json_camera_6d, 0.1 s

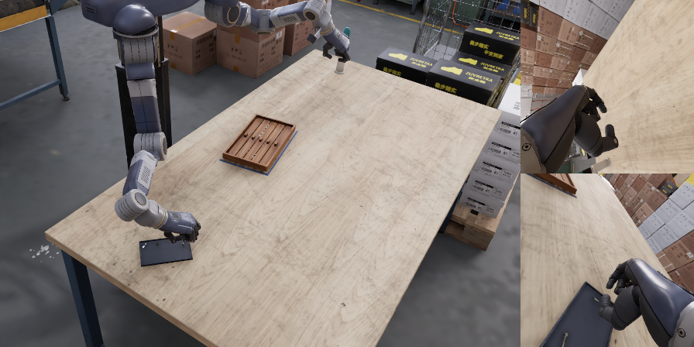R -221 196 1470, 7 75 66, 93 -29 23, 4, tips 18 34 106, 18 61 108, 6 44 74, -10 40 66, -21 39 60. L 289 -441 1930, -2 45 89, -93 -34 15, 13, tips 18 -27 106, 17 -67 107, 7 -43 74, -10 -40 66, -21 -39 59. Base. Camera 1115, 7 -78 -62
{"right": {"position": [-0.221, 0.196, 1.470], "rotation": [-0.361, -0.602, 0.712, 0.930, -0.287, 0.229], "gripper": 0.004, "thumb": [0.018, 0.034, 0.106], "index": [0.018, 0.061, 0.108], "middle": [0.006, 0.044, 0.074], "ring": [-0.010, 0.040, 0.066], "little": [-0.021, 0.039, 0.060]}, "left": {"position": [0.289, -0.441, 1.930], "rotation": [-0.369, 0.826, -0.427, -0.929, -0.337, 0.150], "gripper": 0.013, "thumb": [0.018, -0.027, 0.106], "index": [0.017, -0.067, 0.107], "middle": [0.007, -0.043, 0.074], "ring": [-0.010, -0.040, 0.066], "little": [-0.021, -0.039, 0.059]}, "base": [0.000, 0.000, 0.000]}

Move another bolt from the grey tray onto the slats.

{"right": {"position": [-0.224, 0.197, 1.470], "rotation": [-0.368, -0.598, 0.712, 0.928, -0.284, 0.240], "gripper": 0.004, "thumb": [0.018, 0.033, 0.107], "index": [0.018, 0.060, 0.107], "middle": [0.006, 0.044, 0.074], "ring": [-0.010, 0.040, 0.065], "little": [-0.021, 0.039, 0.060]}, "left": {"position": [0.290, -0.441, 1.930], "rotation": [-0.369, 0.826, -0.427, -0.929, -0.337, 0.150], "gripper": 0.013, "thumb": [0.018, -0.027, 0.107], "index": [0.017, -0.067, 0.107], "middle": [0.007, -0.043, 0.075], "ring": [-0.010, -0.040, 0.065], "little": [-0.021, -0.039, 0.059]}, "base": [0.000, 0.000, 0.000]}
